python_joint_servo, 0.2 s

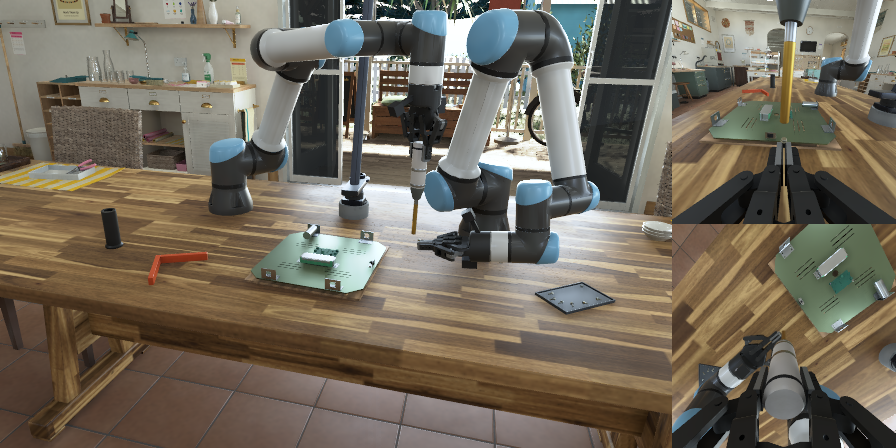R joints 54 32 53 84 90 96, 367 240 1079, 0 0 -100, -67 -75 0, 35. L joints -41 18 139 76 42 9, 370 276 841, -3 -99 -11, -100 2 5, 2. Camera 1522 347 1338, -90 -24 -37, -26 96 1
right.servo_j([0.950, 0.559, 0.918, 1.473, 1.571, 1.680])
right.gripper.move(0.035)
left.servo_j([-0.709, 0.320, 2.421, 1.329, 0.741, 0.165])
left.gripper.move(0.002)

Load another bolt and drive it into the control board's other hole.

right.servo_j([0.950, 0.559, 0.915, 1.470, 1.571, 1.680])
right.gripper.move(0.023)
left.servo_j([-0.701, 0.332, 2.434, 1.318, 0.710, 0.107])
left.gripper.move(0.000)
